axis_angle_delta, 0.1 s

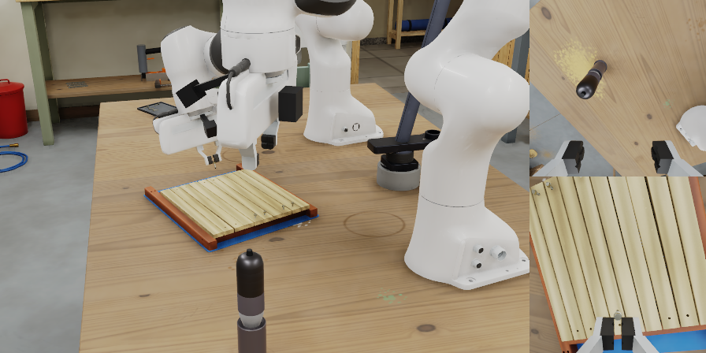R 437 -14 101, -20 30 -93, 98 11 -17, 6. L 438 542 330, 0 0 -100, -50 -86 0, 60. Camera 587 1299 625, -18 -90 -40, -98 21 -2

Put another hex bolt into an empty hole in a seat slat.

right position: -0.5 5.6 -0.1; rotation: 0.78 -0.24 0.57 7.0; gripper: 0.0
left position: 0.0 0.0 0.0
